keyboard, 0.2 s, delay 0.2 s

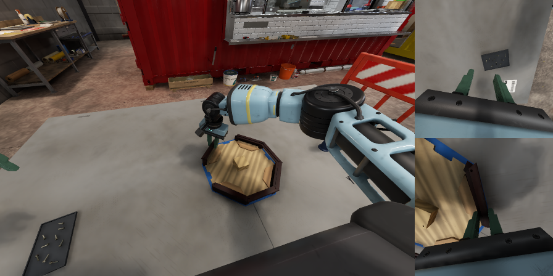R 25 471 433, 0 100 0, -89 0 45, 20. L -436 258 143, 0 100 0, -4 0 -100, 45. Base. Head -14 45. Camera 516, 0 71 71, 100 0 0

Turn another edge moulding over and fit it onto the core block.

R> f2 x8
